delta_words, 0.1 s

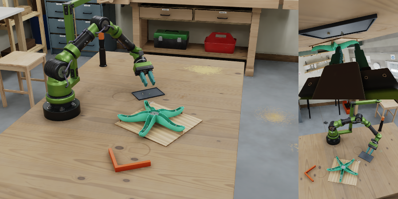R -3 751 1749, 34 50 -79, 92 0 40, 32. Camera 809, 0 44 90, 100 1 0

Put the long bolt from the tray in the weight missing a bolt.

R left 15 near 6 cw 6
